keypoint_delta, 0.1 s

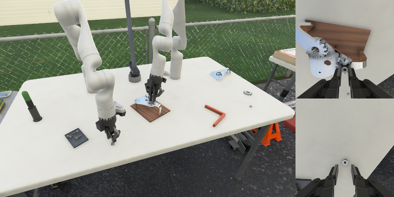R -179 623 567, 0 100 0, 74 0 -67, 32. L 24 575 823, -16 97 -18, 74 0 -67, 15. Camera 679, 0 58 82, 100 0 0

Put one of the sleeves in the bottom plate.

R500500500 L500501500490500510513500490
